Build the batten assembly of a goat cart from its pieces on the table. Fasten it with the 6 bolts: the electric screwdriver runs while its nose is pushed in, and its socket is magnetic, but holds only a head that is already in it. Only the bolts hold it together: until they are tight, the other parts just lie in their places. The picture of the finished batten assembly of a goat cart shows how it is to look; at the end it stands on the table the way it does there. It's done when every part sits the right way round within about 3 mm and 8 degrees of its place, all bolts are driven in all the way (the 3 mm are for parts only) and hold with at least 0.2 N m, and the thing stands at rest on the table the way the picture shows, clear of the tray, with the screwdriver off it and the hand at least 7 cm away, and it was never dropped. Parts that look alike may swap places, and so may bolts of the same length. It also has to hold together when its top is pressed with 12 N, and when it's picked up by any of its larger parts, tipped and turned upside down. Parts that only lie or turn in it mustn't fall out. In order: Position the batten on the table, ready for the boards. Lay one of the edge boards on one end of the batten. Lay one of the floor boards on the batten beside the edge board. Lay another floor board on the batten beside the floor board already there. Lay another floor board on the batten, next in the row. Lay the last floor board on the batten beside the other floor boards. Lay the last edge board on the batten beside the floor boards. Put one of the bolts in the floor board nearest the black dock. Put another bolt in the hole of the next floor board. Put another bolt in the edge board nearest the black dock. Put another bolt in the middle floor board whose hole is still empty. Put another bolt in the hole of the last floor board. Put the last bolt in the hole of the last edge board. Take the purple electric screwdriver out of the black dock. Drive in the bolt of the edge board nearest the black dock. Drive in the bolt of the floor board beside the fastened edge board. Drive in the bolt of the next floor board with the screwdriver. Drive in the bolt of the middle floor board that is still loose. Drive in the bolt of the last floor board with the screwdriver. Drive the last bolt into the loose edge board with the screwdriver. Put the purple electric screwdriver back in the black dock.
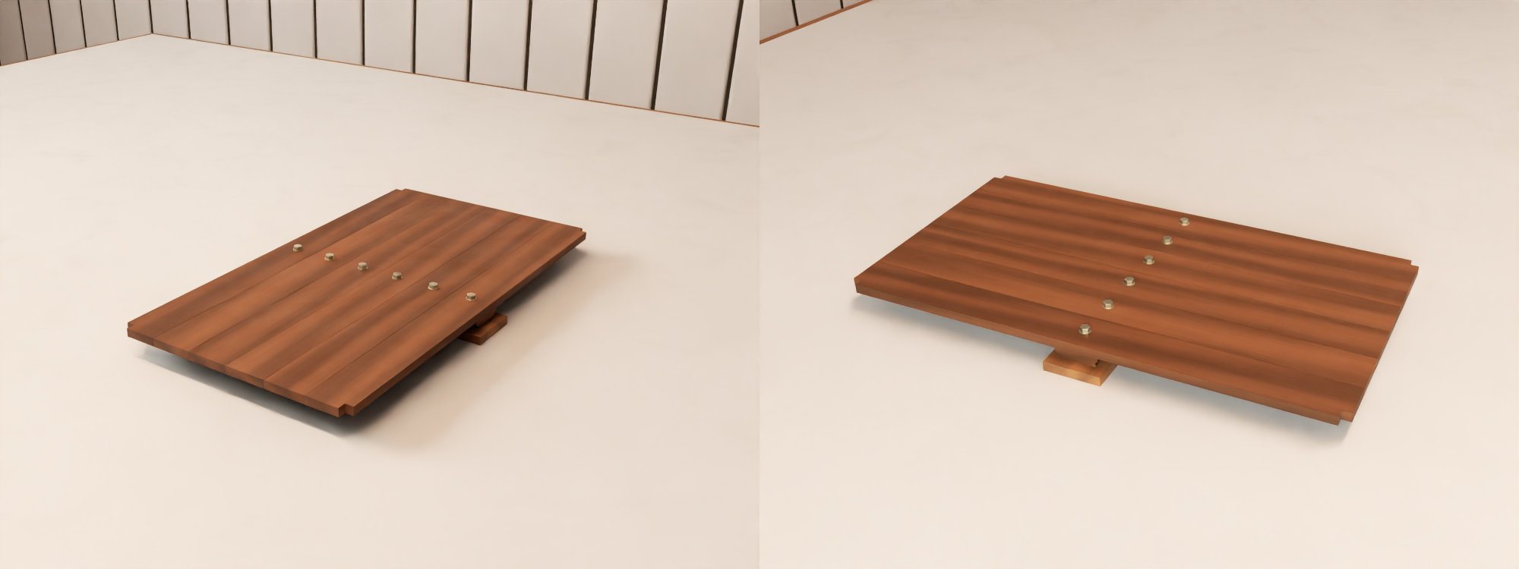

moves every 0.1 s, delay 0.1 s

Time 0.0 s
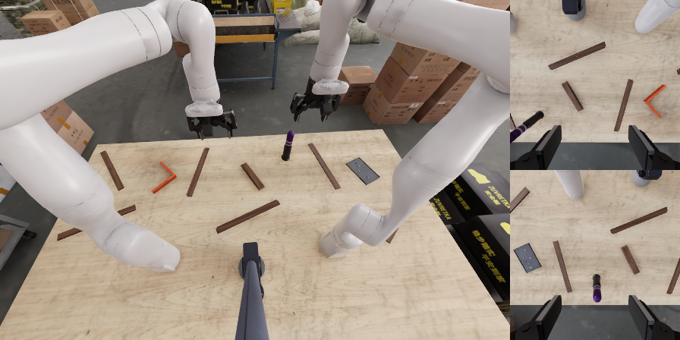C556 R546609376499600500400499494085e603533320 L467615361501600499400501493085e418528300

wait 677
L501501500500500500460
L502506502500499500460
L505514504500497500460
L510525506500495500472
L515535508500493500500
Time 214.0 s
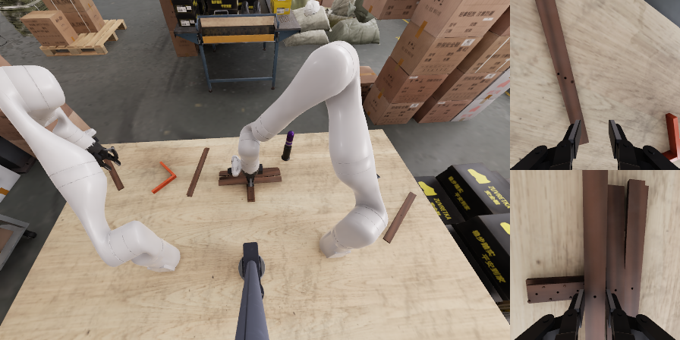C556 R494693367499599515494484599027e537548343 L322686384508600501584492554038e371562350

L472523502499488509500
L485522502499494506500
L494519502500498504500
L498514501
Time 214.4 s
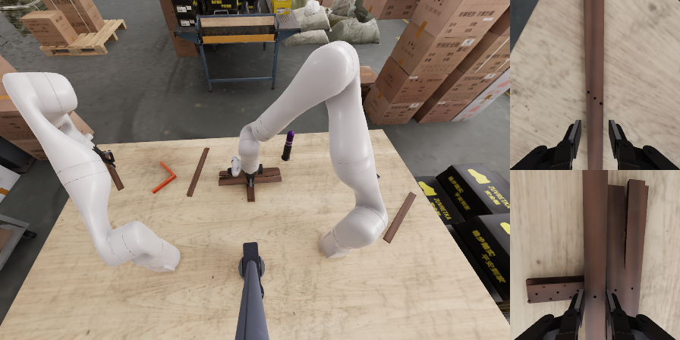C556 R494693367499599515494484599027e537548343 L314695385499600500577500564038e370568355

L500508500
L500503500500500500500
hold
hold
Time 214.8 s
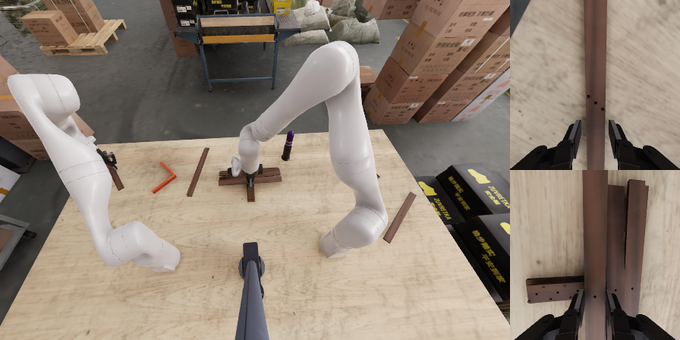C556 R494693367499599515494484599027e537548343 L314697385498600501577501564038e370569355

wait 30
R499501501
R499503502
R499504502
R500503502
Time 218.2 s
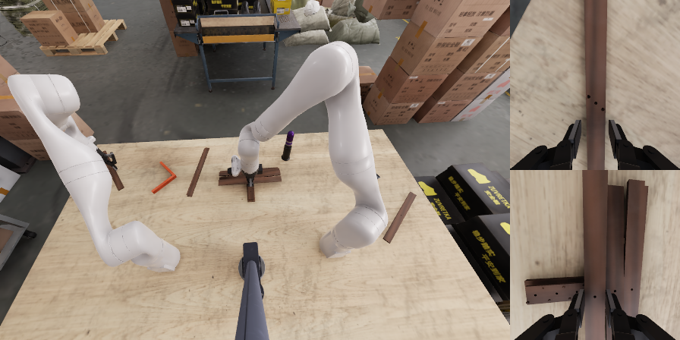C556 R494693367499599515494485599027e536549343 L314697385498600501577501564038e370569355

R499502502
R500502501
R500502501
R500502500
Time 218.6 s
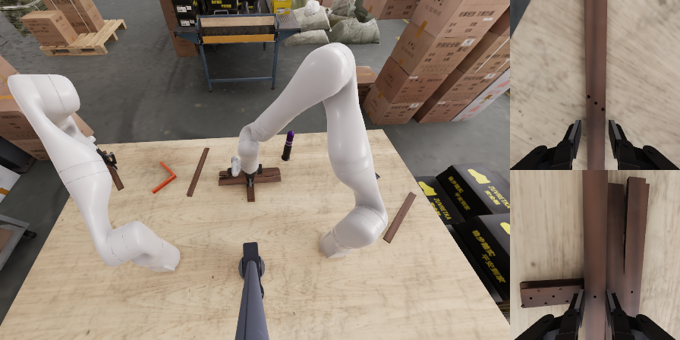C556 R494695368499599515494485599027e536550344 L314697385498600501577501564038e370569355

R500502500
hold
hold
hold
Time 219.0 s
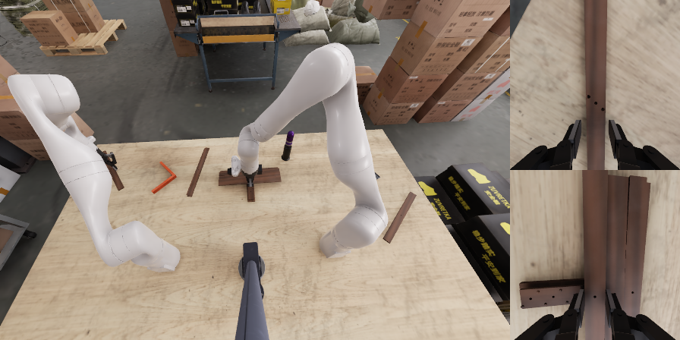C556 R494695368499599515494485599027e536550344 L314697385498600501577501564038e370569355

R500501500
hold
hold
hold
hold
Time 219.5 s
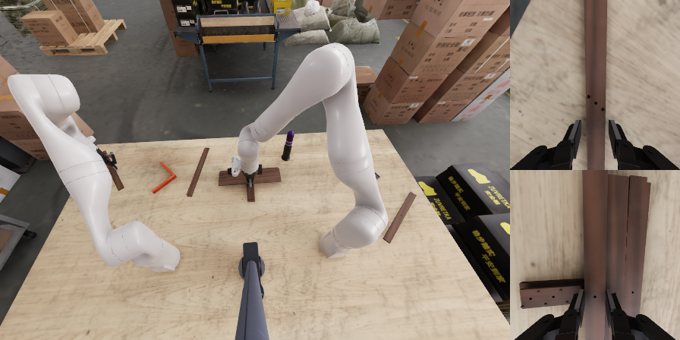C556 R494695368499599515494485599027e535550344 L314697385498600501577501564038e370569355

hold
hold
hold
hold
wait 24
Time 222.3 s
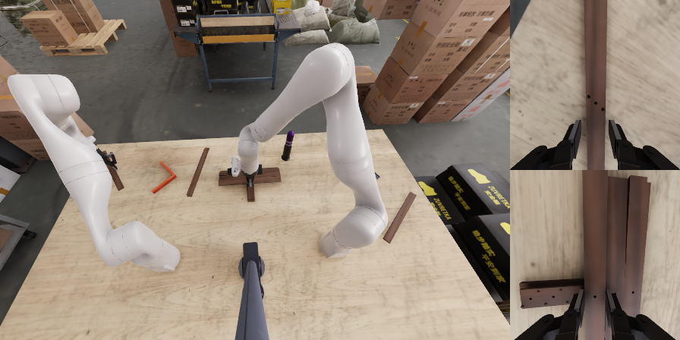C556 R494695368499599515494485599027e535550344 L314697385498600501577501564038e370569355

hold
R500500501500500500515
R500500501500500500505
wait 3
R500498499
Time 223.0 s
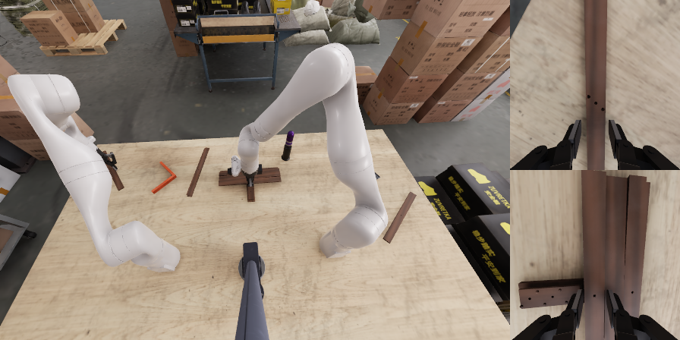C556 R494695368499599515494485599033e536550344 L314697385498600501577501564038e370569355

R500497499
R500497500
hold
hold
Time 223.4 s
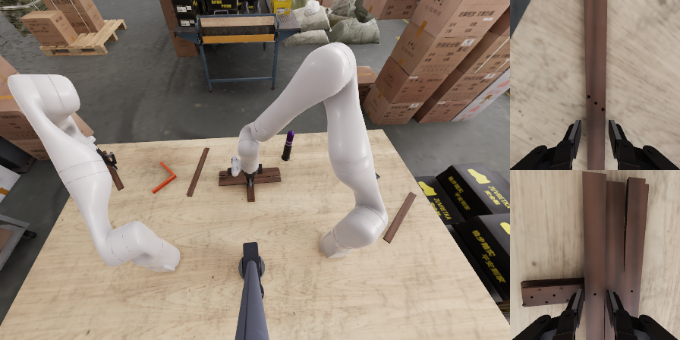C556 R494694368499599515494485599033e536549344 L314697385498600501577501564038e370569355

hold
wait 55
R500499500
R500496500
R500491500
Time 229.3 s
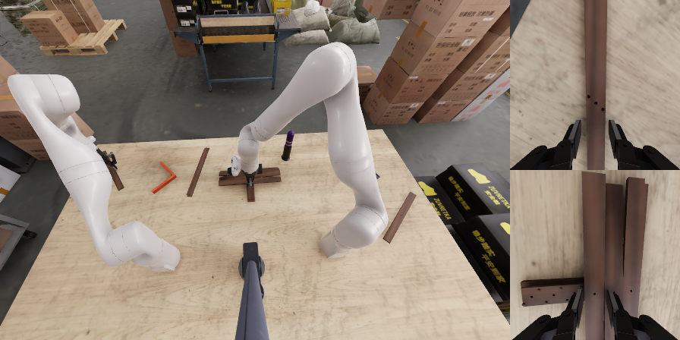C556 R494694368499599515494485599033e537549344 L314697385498600501577501564038e370569355

R503485499500502500500
R508481498500504500505
R518480496499507501500
R529483493499511502500
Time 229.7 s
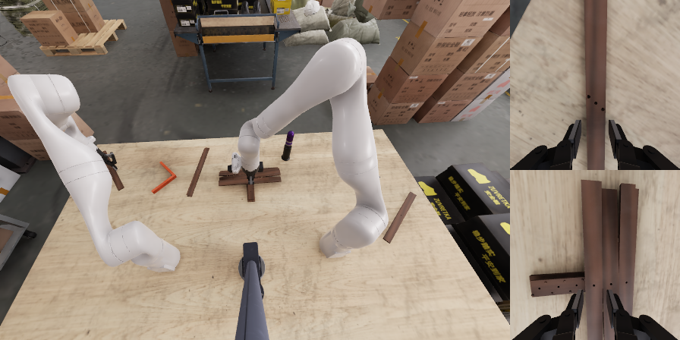C556 R496688368499599516497484599033e540546341 L314697385498600501577501564038e370569355

R541489490498516502500
R548496488498519502500
R553500488498521502500
R553501487498522503500
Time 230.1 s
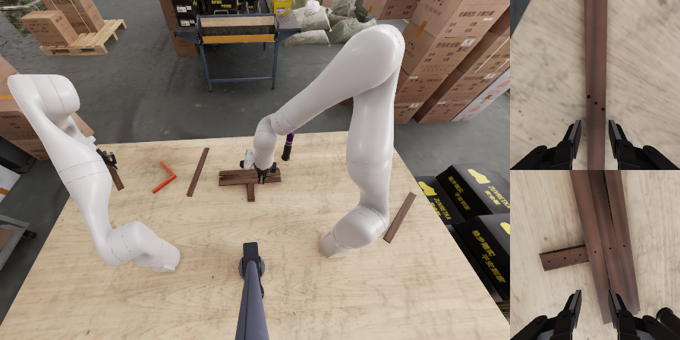C556 R511683364500599514518486597038e551539335 L314697384498600501577501564038e370569355

R554501489498522503500
R554502491498523502500
R553502497498524502500
R553502504498524502500
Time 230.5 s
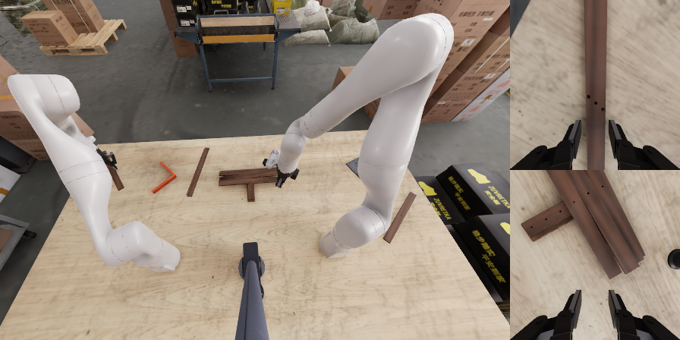C556 R536684358500599511552490585038e564533328 L314697385498600501577501564038e370569355

R553502510498524502500
R552502513498523502500
R552501513499521501500
R553501510499520501500
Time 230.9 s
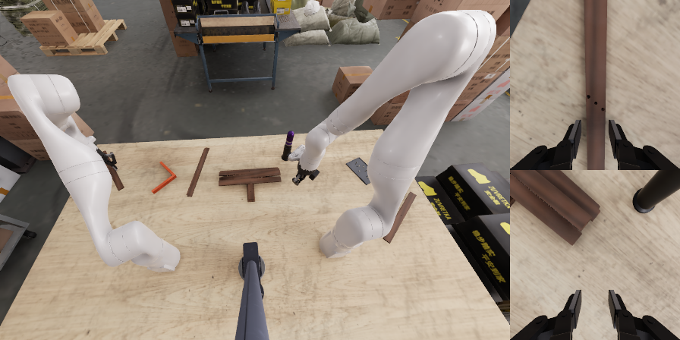C556 R558685362500600509578495562038e576533329 L314697385498600501577501564038e370569355

R554501506499519501500
R554502502499517501500
R554502498499516501500
R555501494499516501500
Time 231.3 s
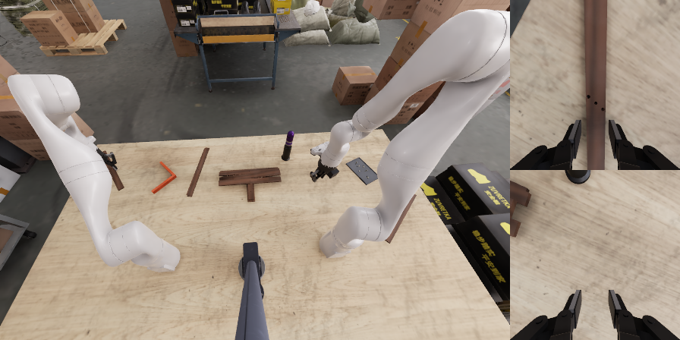C556 R580685364500600507592497540038e589533328 L314697385498600501577501564038e370569355

R554500489499516500500
R553501485498516500500
R551501480498516500500
R550500477499517500500
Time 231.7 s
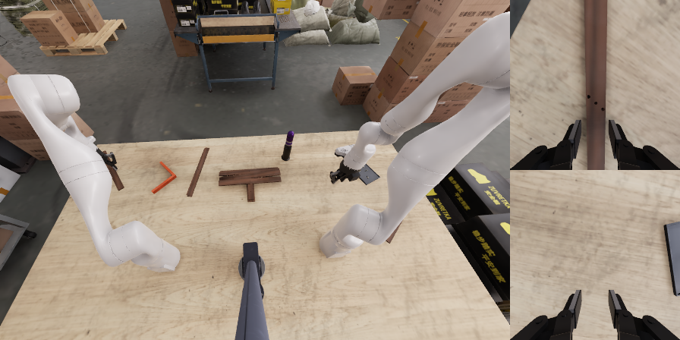C556 R599686359500600506598499521038e597533325 L314697385498600501577501564038e370569355

R548500472499517500500
R546501469499518500500
R542502466499520501500
R540502464499521501500
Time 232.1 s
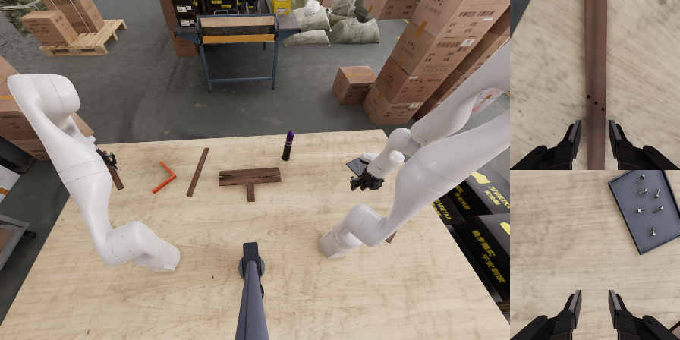C556 R619686348500600504600500496038e606533317 L314697384498600501577501564038e370569355

R541501464498522500500
R542502467498523500500
R544502472498524500500
R547502477498523500500
